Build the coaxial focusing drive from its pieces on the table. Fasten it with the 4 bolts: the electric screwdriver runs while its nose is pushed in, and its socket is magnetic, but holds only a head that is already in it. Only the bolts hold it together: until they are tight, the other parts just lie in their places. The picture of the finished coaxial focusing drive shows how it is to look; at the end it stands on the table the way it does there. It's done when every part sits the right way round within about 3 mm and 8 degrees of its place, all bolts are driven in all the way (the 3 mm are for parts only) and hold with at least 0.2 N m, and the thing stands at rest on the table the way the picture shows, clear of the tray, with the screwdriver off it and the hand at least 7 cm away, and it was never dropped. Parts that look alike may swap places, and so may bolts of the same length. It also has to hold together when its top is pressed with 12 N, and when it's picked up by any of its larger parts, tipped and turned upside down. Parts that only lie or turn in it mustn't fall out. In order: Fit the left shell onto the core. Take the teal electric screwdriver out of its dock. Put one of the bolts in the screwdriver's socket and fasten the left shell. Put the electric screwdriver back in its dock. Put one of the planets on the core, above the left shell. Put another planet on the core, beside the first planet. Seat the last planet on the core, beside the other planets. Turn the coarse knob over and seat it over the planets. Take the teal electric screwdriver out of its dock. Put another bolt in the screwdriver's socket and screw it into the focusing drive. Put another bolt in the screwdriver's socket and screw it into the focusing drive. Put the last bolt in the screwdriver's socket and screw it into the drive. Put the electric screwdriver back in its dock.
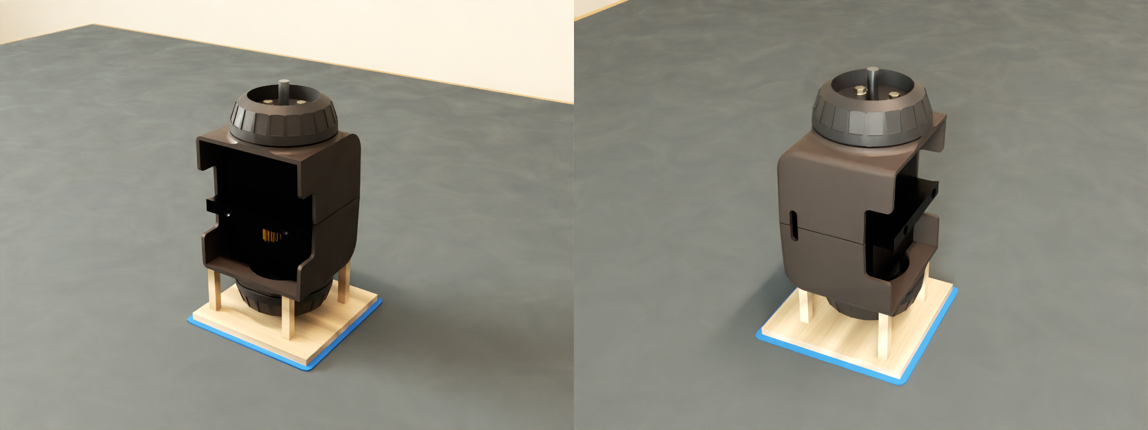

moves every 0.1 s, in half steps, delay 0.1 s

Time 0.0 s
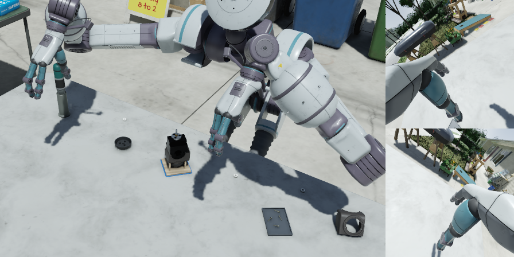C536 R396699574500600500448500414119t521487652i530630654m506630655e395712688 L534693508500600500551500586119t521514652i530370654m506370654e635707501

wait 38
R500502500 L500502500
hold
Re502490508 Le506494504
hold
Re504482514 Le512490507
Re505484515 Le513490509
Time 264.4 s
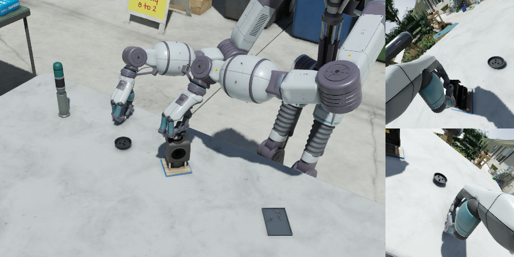C536 R444773635500600500450500413001t524543633i527574635m508555582e556734704 L498742569500600500570500571008t524462633i526422635m508446593e610661525

R501484502m500500497
hold
hold
Lm500499500
hold
R500500500
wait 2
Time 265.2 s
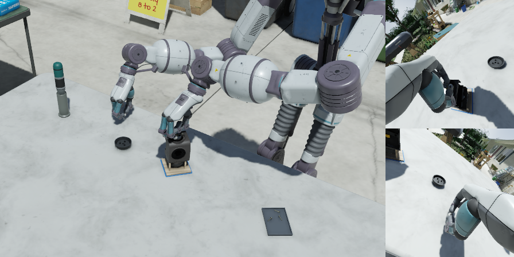C536 R445770635500600500450500413001t524543633i527574635m508555579e555733705 L498742570500600500570500571008t524462633i526422635m508445592e610661525

Lm501500501
hold
Lm500501501
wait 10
Rt501505498
hold
Lm500499500
hold
hold
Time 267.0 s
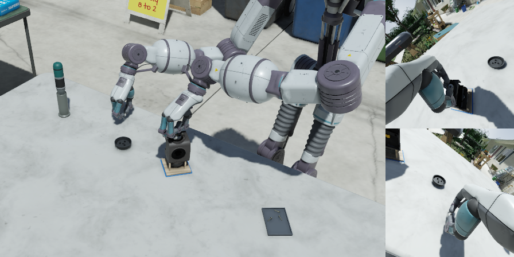C536 R445770635500600500450500413001t524543633i527574635m508555579e555733705 L498742570500600500570500571008t524462633i526422635m509445592e610661525

Lm500500501
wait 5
Lm500501501
hold
hold
hold
hold
L500500500
R500490500 L500482500e500484496
R501476497 L501460497
R507460490500498500500 L515440484500504500500m500499500
R517452483500494500500 L537440470502506499500e544460462
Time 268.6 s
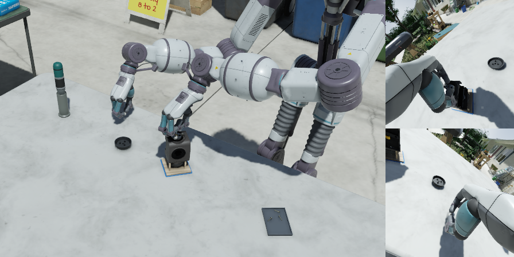C536 R444768635500600500450500413001t524543633i527574635m508555579e555733705 L498739569500600499570501571008t524462633i526422635m509446593e610659524

R528442474500492500500e497500488 L558452449500510500500
R533432467500490500500 L570466437500512500500
R538424463502486499500t501506498 L575480430502514499500
R536416463502484499500 L575484430502514499500e603470456
R532414461499486498500 L574484432502514499500
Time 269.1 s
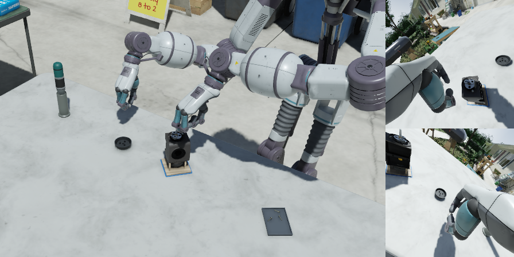C536 R451753629500600500457500410001t524543633i527574635m508555579e554733703 L511728557500600500576501565008t524462633i526422635m509445593e628651513

R530422460499486498500e478488473 L573484435500514500500
R535438457501486497500 L576488436501514497500
R540450453501484497500 L576486431502514499500e604470476
R549466449501482497500 L576484431502514499500
R554478442500478500500 L577484433500514500500
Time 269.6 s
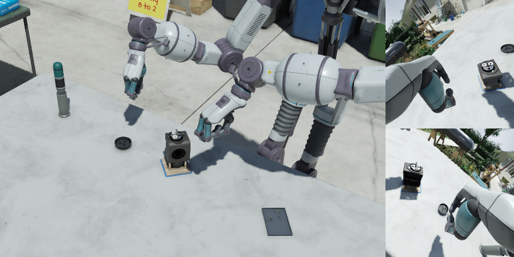C536 R460735618500600500469500405001t524543633i527574635m508555579e549730697 L530724540500600500584500555008t524462633i526422635m509445593e654643505

R561488432500476500500e488492497 L575482434500512500500e603468494
R564496424499474498500e484490499 L573484433502512499500
R565502421499474498500 L568484433502514499500
R566502419499472498500 L566482434502514499500
R570500414499472498500e484490479 L566480434500514500500
